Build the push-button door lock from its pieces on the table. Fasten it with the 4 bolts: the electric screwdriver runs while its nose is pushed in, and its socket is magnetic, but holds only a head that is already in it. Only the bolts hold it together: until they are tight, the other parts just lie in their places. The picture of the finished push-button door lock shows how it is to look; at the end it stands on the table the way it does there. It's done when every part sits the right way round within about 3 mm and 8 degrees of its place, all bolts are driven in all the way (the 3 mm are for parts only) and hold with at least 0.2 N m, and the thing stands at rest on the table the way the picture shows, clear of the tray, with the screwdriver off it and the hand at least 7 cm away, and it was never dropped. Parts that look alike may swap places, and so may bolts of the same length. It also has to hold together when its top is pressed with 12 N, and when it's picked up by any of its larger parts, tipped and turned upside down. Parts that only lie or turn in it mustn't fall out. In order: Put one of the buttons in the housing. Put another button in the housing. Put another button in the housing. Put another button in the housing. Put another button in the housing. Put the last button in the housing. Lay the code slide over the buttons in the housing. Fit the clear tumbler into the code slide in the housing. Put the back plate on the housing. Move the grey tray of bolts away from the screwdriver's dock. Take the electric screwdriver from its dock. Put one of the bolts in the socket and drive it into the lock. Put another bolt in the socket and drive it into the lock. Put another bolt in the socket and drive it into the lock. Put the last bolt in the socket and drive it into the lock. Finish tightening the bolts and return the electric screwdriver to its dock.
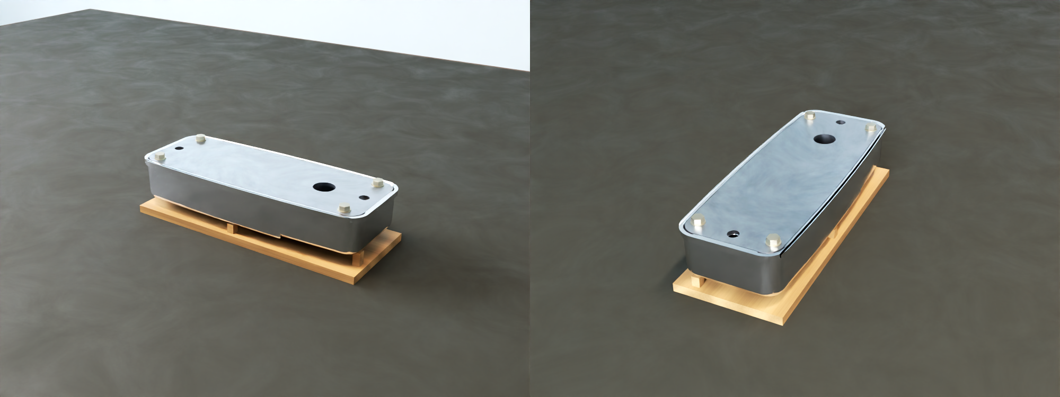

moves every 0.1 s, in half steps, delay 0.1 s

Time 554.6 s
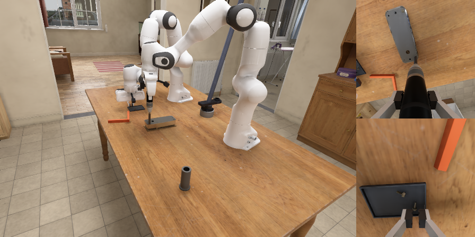C527 R425652587500600500408500460009e476507619 L468605514499600500522500402037e571497498

L500496500500536500500
L500496500500524500500
L500496500500510500500
hold
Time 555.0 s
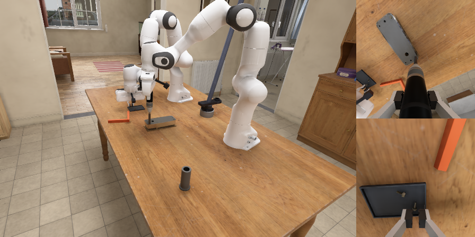C527 R425652587500600500408500460009e476507619 L468605514500600500493500400037e571497498

hold
hold
L499492502
L499484502
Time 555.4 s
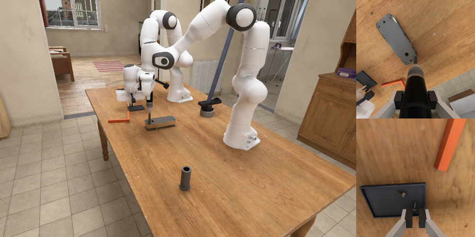C527 R425652587500600500408500460009e476507619 L468605514500600500493500400037e571497498

L501474503
L502466501
L501470498
hold
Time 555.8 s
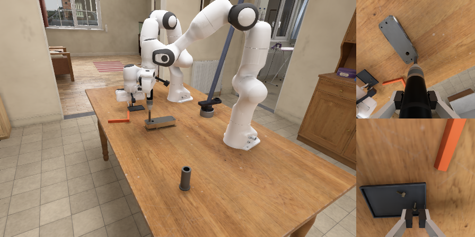C527 R425652587500600500408500460009e476507619 L468601514500600500493500400037e574497498

L500496500
hold
hold
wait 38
R500512500500496500500
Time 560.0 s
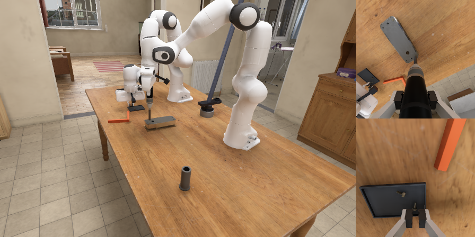C527 R425652587500600500408500460009e476507619 L468599514500600500493500400037e575496498

R503526499502492501500
R504530502
R501522498500496500500
R500512500
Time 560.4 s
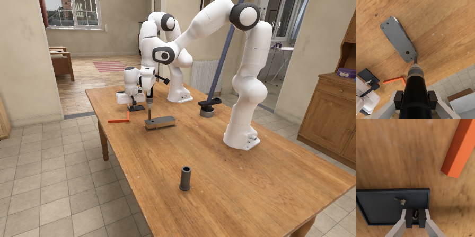C527 R425657587500600501410500457009e473509616 L468599514500600500493500400037e575496498

hold
hold
hold
Re492500510
R500500500500500500503
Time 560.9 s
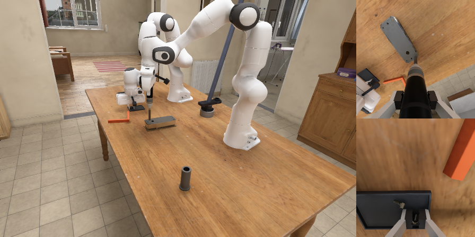C527 R425658587500600500410500456009e472510615 L468599514500600500493500400037e575496498

R498500499498500499503
R498500499498500499503
R499500502500500500496
hold
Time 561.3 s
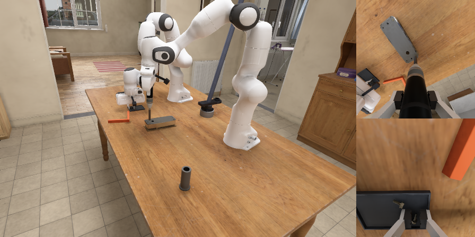C527 R425658587500600500410500456012e470510617 L468599514500600500493500400037e575496498

R499500502
R498500504
R498500504
R498500504
